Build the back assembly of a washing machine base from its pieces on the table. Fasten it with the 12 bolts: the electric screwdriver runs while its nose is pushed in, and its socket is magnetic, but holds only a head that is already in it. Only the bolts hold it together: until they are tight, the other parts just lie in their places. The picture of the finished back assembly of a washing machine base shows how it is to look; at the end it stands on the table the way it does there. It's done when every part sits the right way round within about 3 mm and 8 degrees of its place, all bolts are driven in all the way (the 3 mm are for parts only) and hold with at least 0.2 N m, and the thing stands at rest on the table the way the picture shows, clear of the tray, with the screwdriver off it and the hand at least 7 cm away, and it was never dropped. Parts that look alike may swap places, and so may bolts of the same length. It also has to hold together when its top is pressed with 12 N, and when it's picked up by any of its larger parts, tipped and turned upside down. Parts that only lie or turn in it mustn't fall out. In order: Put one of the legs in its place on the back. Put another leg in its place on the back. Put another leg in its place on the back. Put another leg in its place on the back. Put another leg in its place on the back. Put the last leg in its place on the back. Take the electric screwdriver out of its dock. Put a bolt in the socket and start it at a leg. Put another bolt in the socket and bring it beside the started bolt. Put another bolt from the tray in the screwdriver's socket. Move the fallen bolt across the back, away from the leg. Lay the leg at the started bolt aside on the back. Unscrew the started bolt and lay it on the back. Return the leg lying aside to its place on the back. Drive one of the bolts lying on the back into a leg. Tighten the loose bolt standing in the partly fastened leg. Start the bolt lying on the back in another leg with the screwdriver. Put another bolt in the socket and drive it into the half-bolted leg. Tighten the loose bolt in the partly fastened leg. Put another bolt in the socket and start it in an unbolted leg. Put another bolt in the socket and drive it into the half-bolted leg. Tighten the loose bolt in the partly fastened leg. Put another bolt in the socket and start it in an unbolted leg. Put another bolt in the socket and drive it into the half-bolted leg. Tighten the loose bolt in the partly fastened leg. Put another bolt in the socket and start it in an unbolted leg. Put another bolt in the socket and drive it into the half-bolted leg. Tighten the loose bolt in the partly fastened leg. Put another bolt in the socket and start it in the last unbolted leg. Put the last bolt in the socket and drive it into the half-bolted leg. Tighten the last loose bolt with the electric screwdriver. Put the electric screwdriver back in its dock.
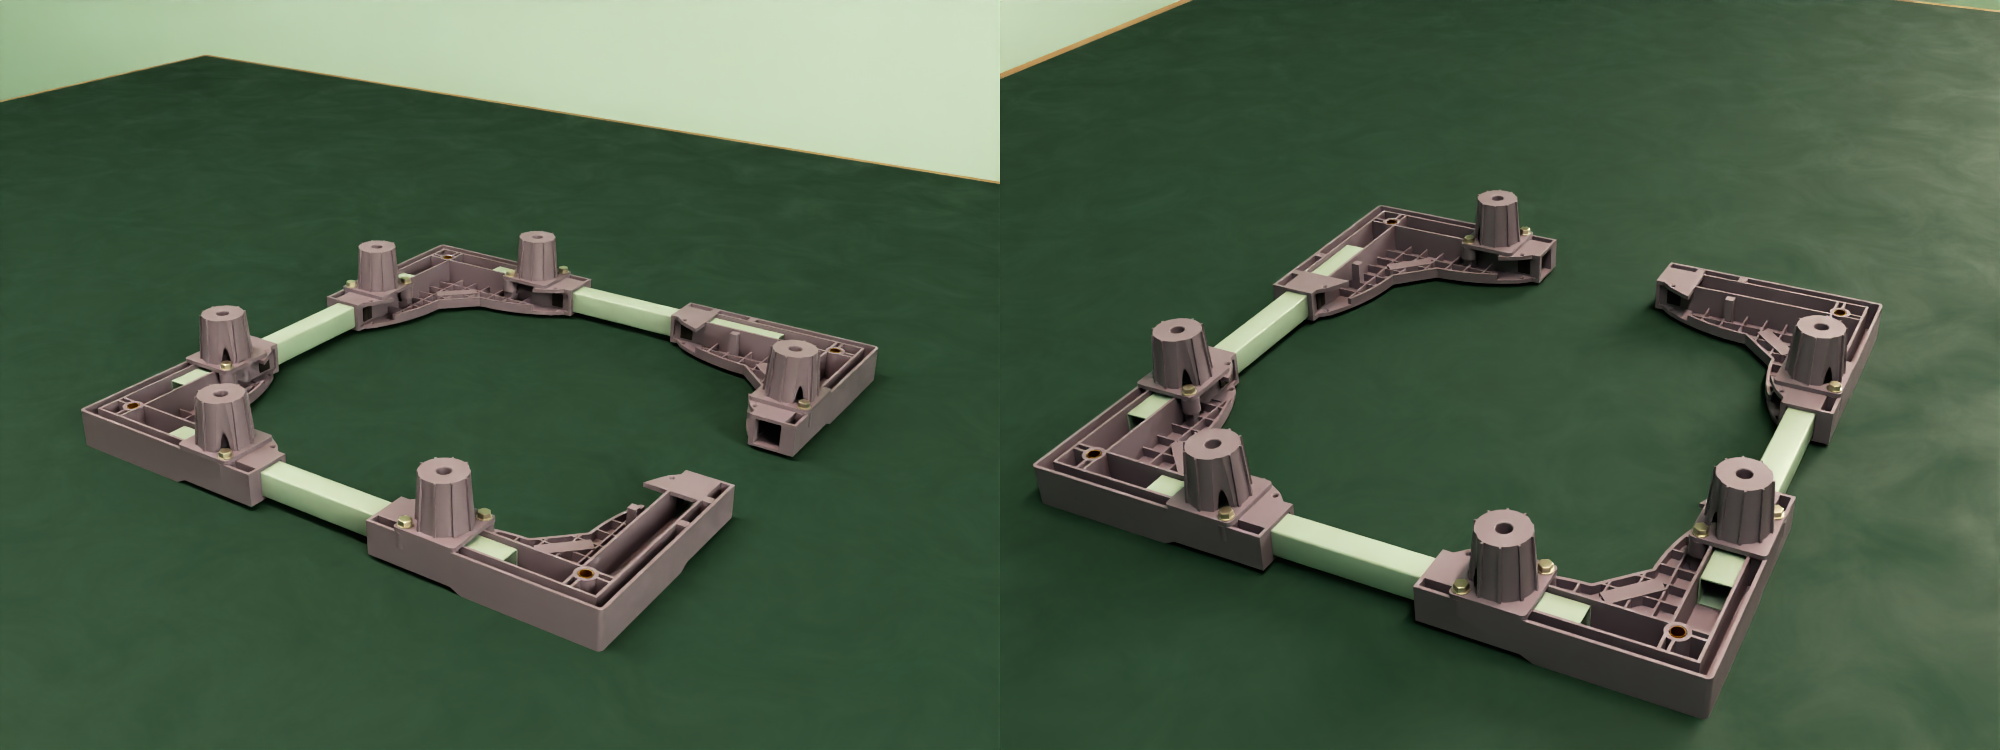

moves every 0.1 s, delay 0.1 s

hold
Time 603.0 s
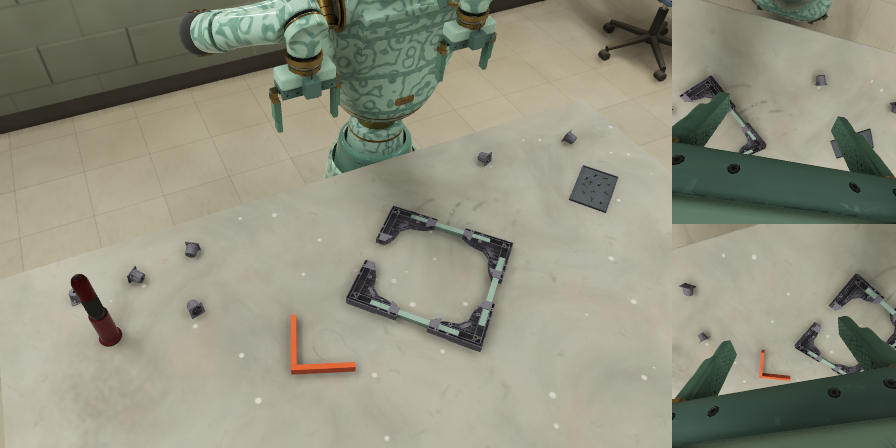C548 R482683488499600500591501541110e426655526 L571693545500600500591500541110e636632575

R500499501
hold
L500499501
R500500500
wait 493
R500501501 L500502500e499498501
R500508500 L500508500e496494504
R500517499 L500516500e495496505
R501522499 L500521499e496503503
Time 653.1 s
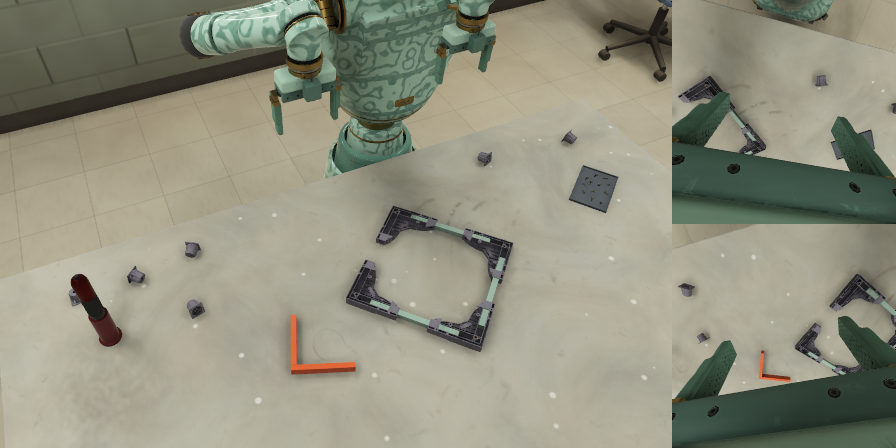C548 R482685488499600500591501541110e426656526 L571695545500600500591500541110e636631576

R501522500 L500522500e496507502
R500517501e498511502 L500517501e496505502
R499509502 L500509502e496500504
R499501503 L499502503
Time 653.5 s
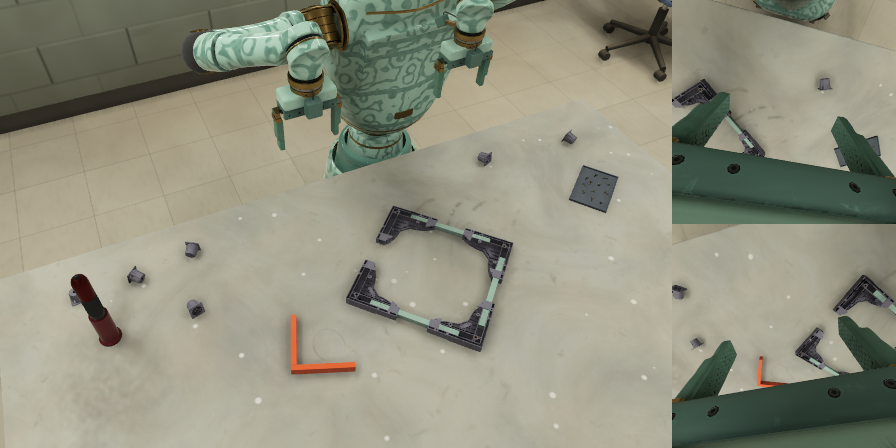C548 R482694487499600500591501541110e426665525 L571704544500600500591500541110e634633577

R499499502
hold
hold
hold
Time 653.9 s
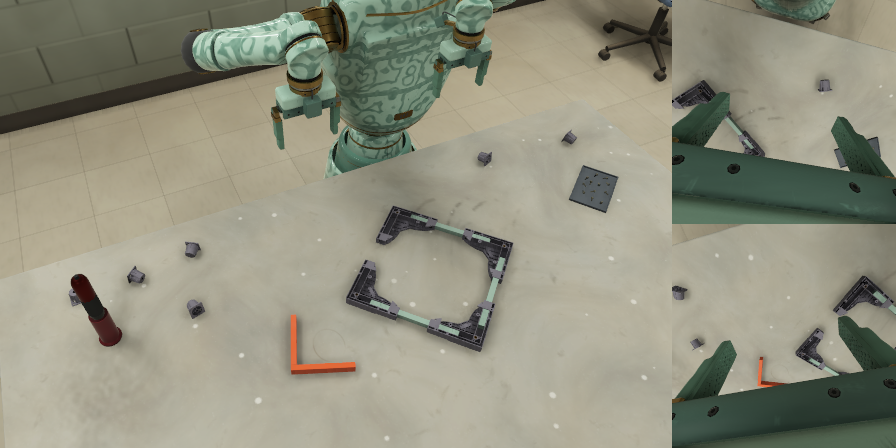C548 R482694488499600500591501541110e426665525 L571704545500600500591500541110e633632577

hold
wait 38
B500499503
B500495515
B499490531
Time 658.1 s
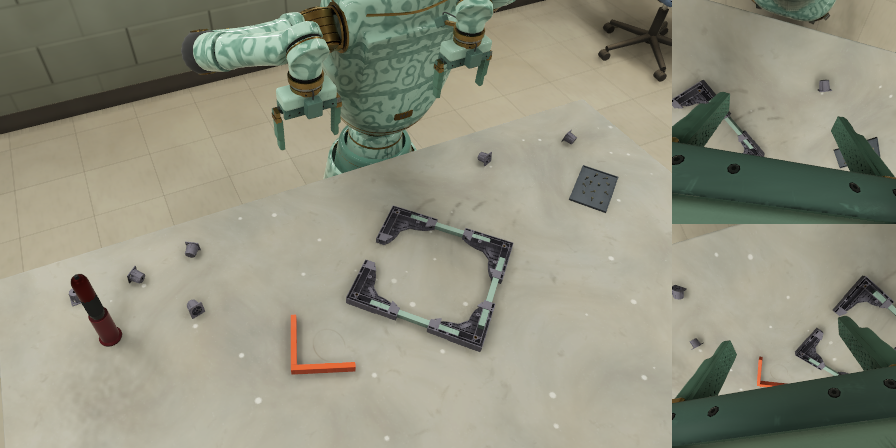C548 R483694487499600500591501542110e426665525 L571704545500600500591500542110e633632578

B499486546
B499482558
B499480564
B499480565
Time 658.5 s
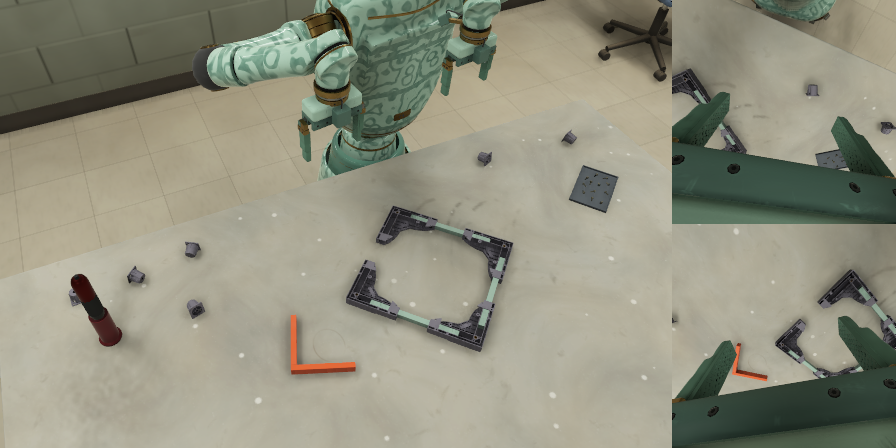C548 R497694479499600500584501555110e434665510 L576704550500600500584500555110e633632589

B499481560
B499484551
B499488537
B499493521
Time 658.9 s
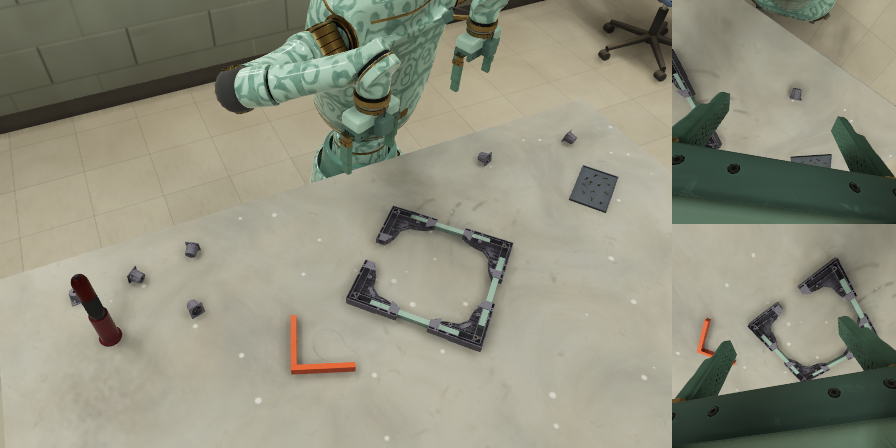C548 R515694473499600500573501568110e448665492 L581704556500600500573500568110e629632605

B499497512
B498496517
B496491532
B494487546
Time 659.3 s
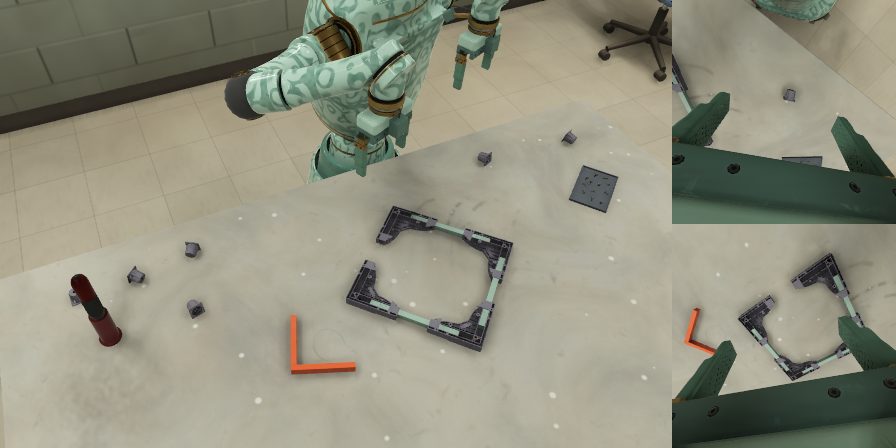C548 R521694472499600500569501572110e453665486 L582704559500600500569500572110e627632611

B493483558
B492482564
B492482564
B493483560
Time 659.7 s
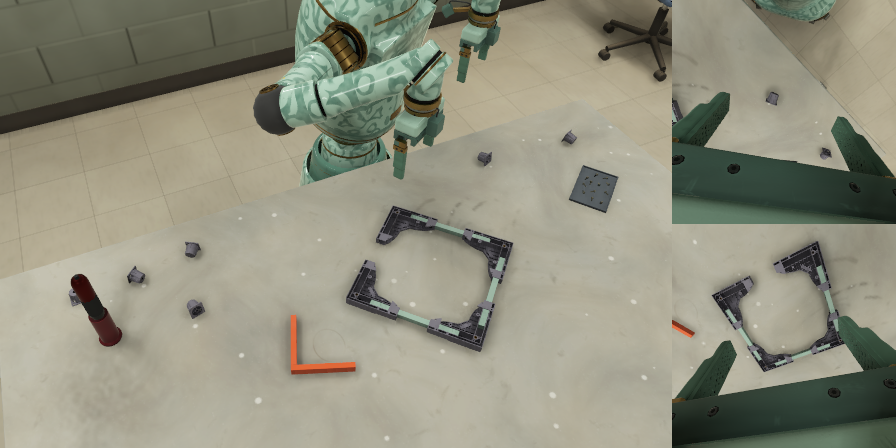C548 R539694472499600500555501583110e469665475 L583704568500600500555500583110e620632627

B494486551
B495490537
B497494519
hold
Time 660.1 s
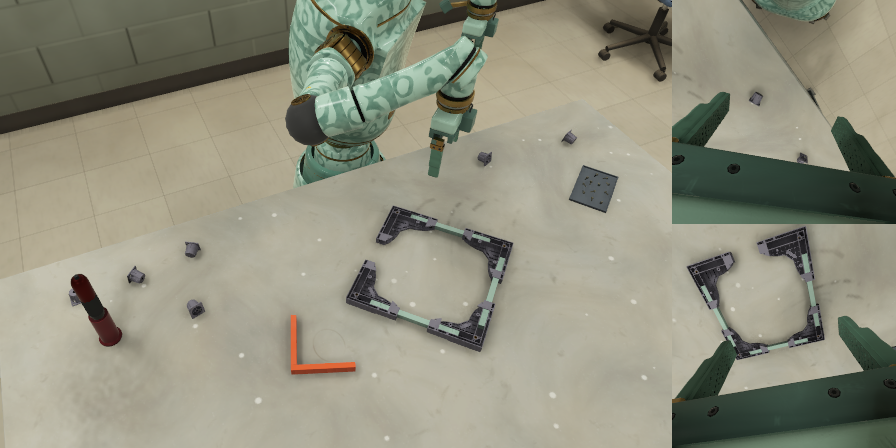C548 R552694474499600499543501590110e484665467 L584704576500600500543500590110e610632640

hold
hold
hold
hold
hold
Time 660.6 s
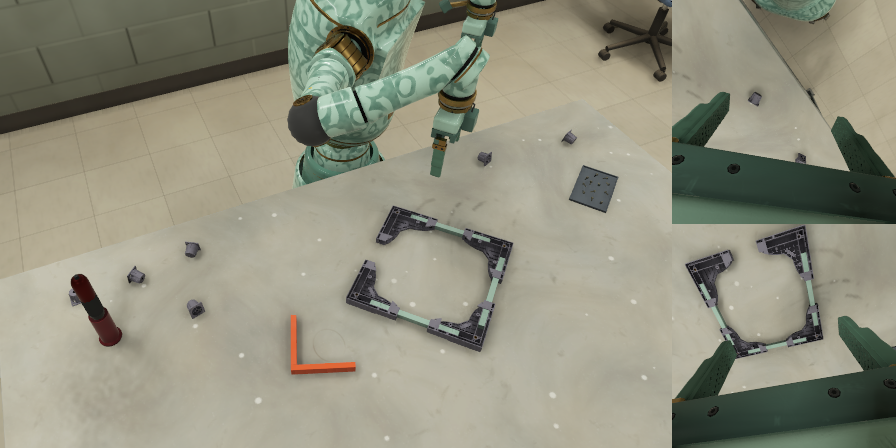C548 R552694474499600499543501590110e485665467 L583704576500600500543500590110e610632641

hold
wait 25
L500500500500500500497
L502505498500501500500
L504511496500502500492
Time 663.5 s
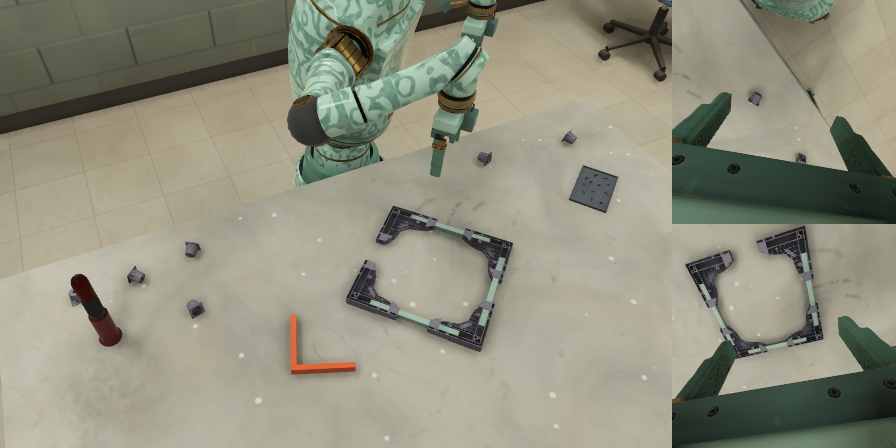C548 R552694474499600499543501590110e485665467 L584705575500600500543500590107e610632641

L508519491500504500500
L511527486500506500489
L514534482500507500500
L516538480499508500490
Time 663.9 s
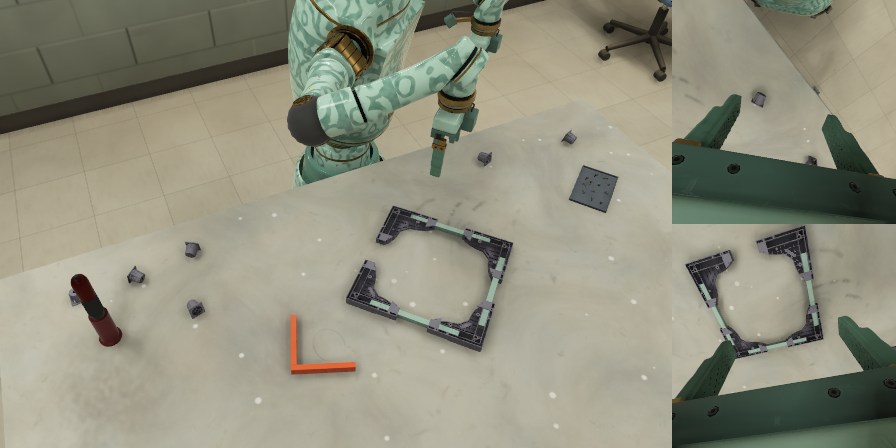C548 R552694474499600499543501590110e485665467 L588715571500600500550500587088e613638636

L517541480499508500500
L518543480500508499489
L517544479499508499500
L515544479499509500492
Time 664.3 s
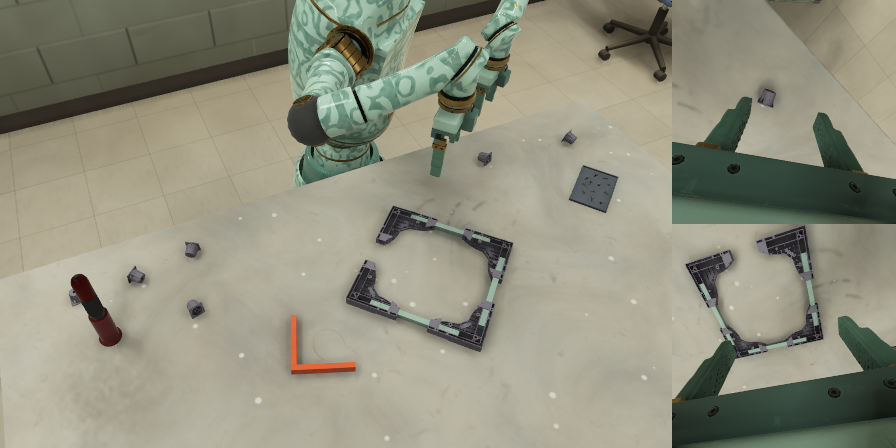C548 R552694474499600499543501590110e485665467 L595733561500600501560500580067e618652626

L514541482499508500500
L514537484499507499497
L510526488499505499500
L506516492499503499500
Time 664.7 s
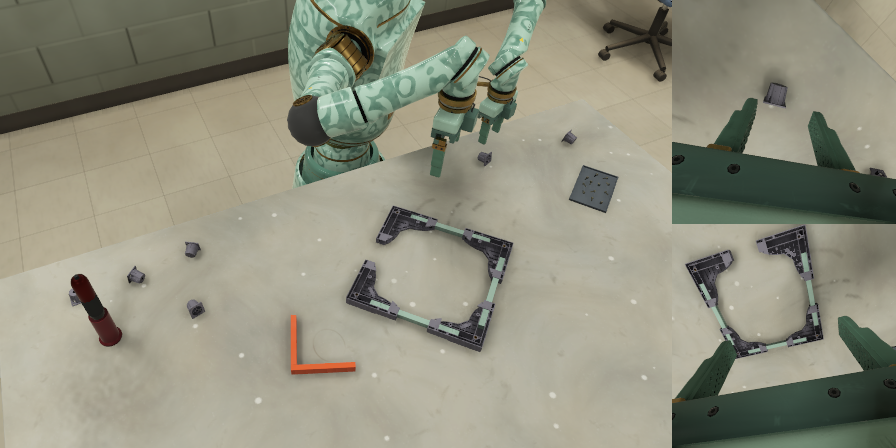C548 R552694474499600499543501590110e485665467 L601750554499600500568500573056e620668619

L503507496
L501502499
hold
hold
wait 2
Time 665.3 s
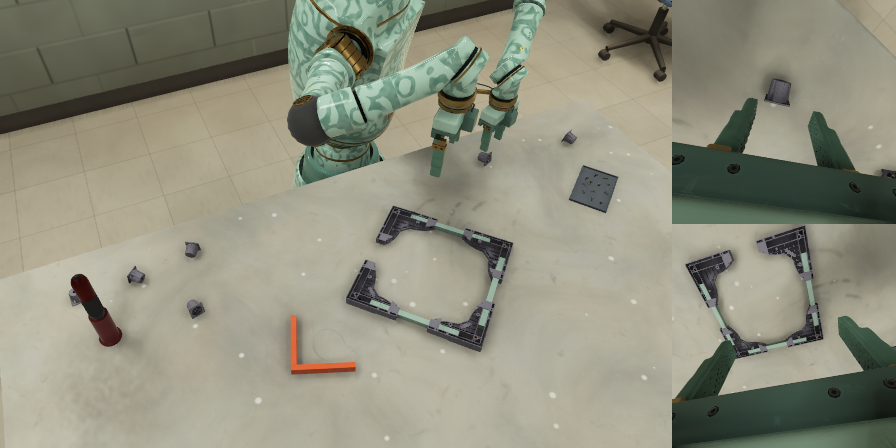C548 R552694474499600499543501590110e485665467 L603753552500600499570500572056e620672617

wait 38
L500501499500501500503
L500504497
L500508496500501500494
L501512494500502500500
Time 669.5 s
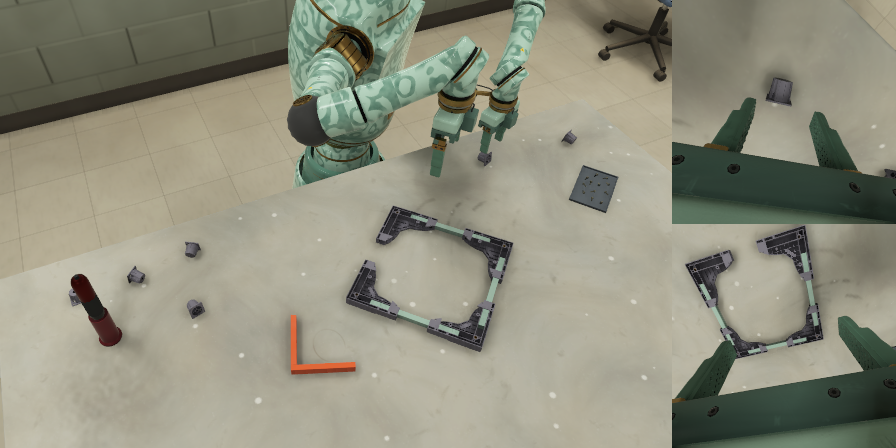C548 R552694474499600499543501590110e485665467 L603755551500600499570500571059e620673617

L501514493500502500500
L501515494500502500500
L501516497
L500515499
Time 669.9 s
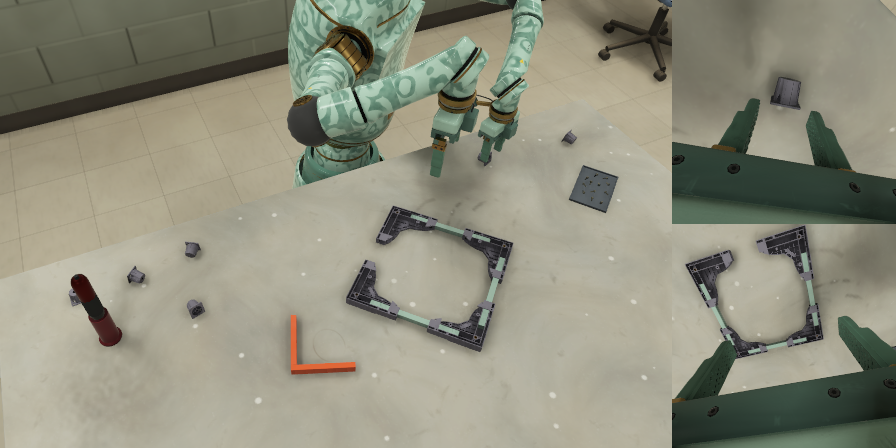C548 R552694474499600499543501590110e485665467 L604761548500600500572500569051e619678614

L499513500499500500503
L499509501
L500506502500500500496
L500503501
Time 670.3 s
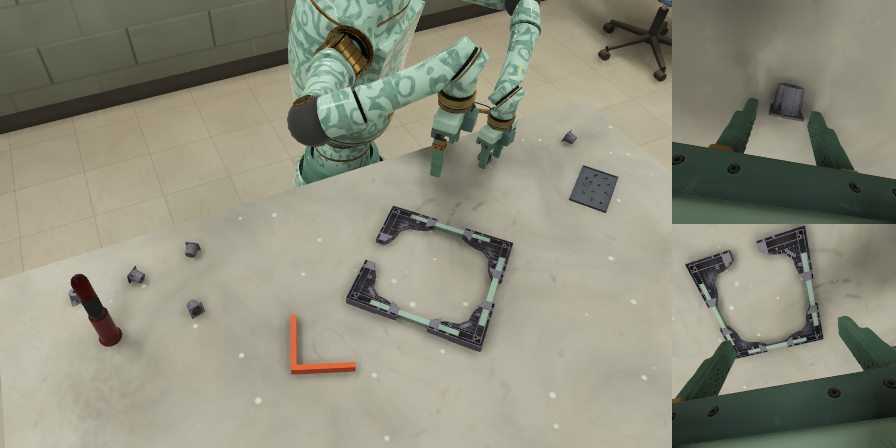C548 R552694474499600499543501590110e485665467 L603766548500600499572501569053e619682613

hold
hold
L500499501500500500460
L500499501500500500460
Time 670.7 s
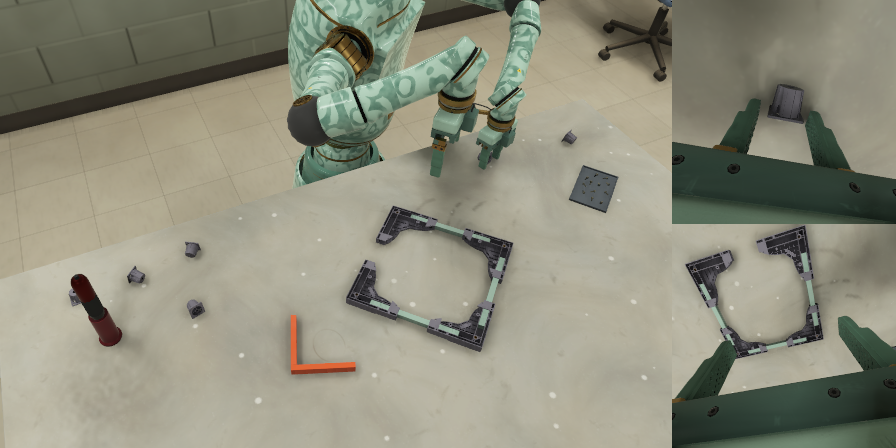C548 R552694474499600499543501590110e485665467 L603767549499600500573501569035e619683613

L499500500500500500490
L499500500500500500490
L500499500500500500490
hold
hold
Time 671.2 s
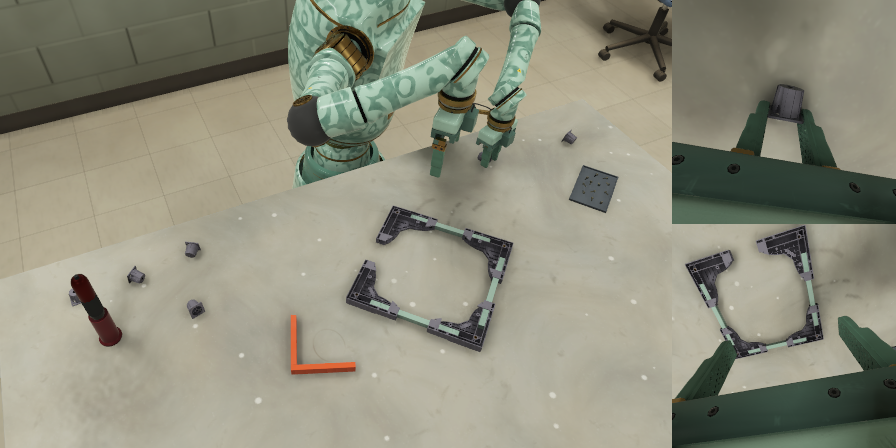C548 R552694474499600499543501590110e485665467 L604767549499600500573501569032e619683613

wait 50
R500499501500500500497
R504500504 L499496500
R509501509501500499492 L499492500
R517501515502500499500 L500485501
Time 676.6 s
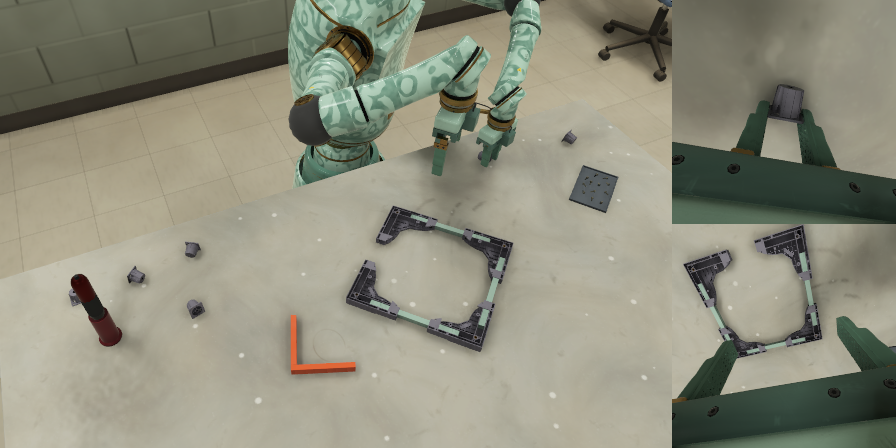C548 R554694475499600500543501590099e486665467 L603766548499600500573501569032e619682613

R525501521503500499489 L501479501499498500500
R531503526503500498500 L502476500497494502500
R535505530503500498490 L505475499495490504500
R537506532504500498500 L507478499492483506500
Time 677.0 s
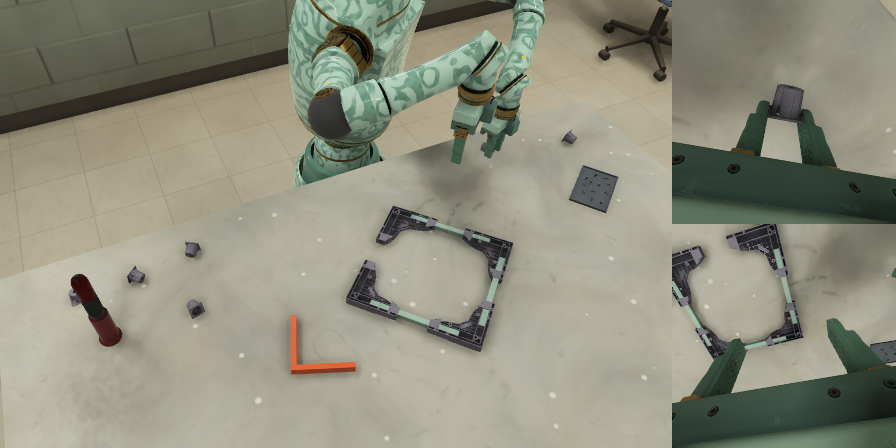C548 R565696485501600504543496590078e495661467 L604757548498600496568504573032e620677615

R538507533504500497489 L510482499489476508500
R539506533504500497500 L511485498488473511500
R539506533504500497490 L512486498488472514500
R539506533505500497500 L513487498488472516500
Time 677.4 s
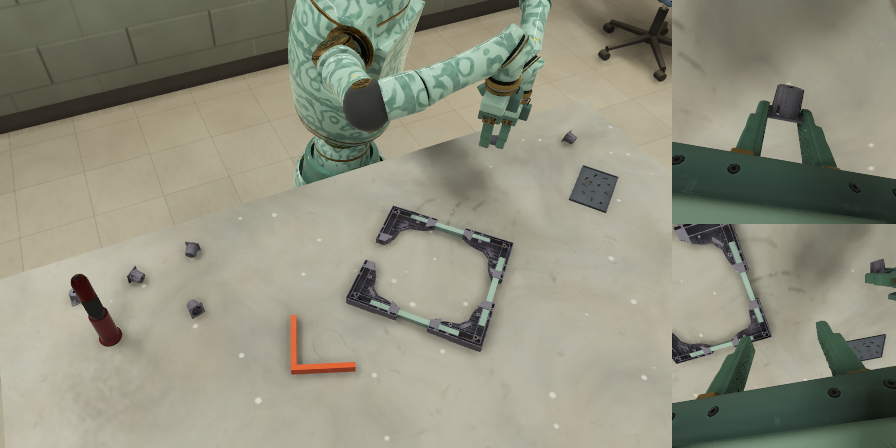C548 R582699499503600509543490590057e511658469 L609749548489597478536525590032e624674626

R539506533505500497494 L513486498489472517500
R538506533507500496500 L512486498490473519500
R537506533510500494500 L512485497490474520500
R537505533514500492500 L512485497491474521500
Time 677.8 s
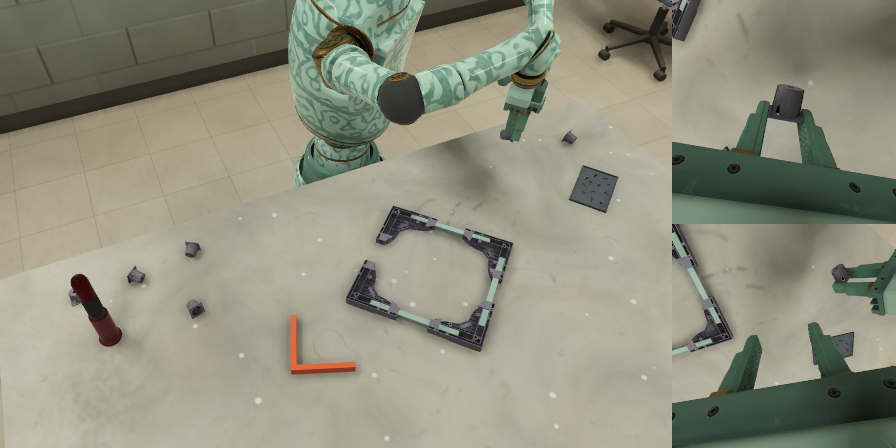C548 R599702513507598519542480588051e527658473 L614743547478587456487542590032e628678640

R537505533517500491500 L513484497492475523500
R535505532518501490500 L513485498493477525500
R533505530517501491503 L513485498493478526500
R528509527513500493500 L513485498494480527500
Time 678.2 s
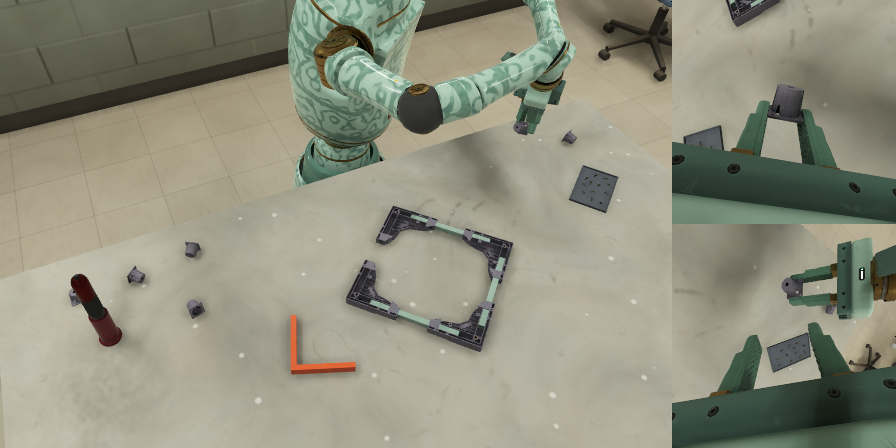C548 R615704527519589541539455580051e537666476 L620737546469571437441538571032e629683650

R523514524509500494497 L513485499494482528500
R516517519 L512486499495484527500
R509518515 L510487500496487524500e497520510
R504515510501500499500 L507490500497491518500e496521507
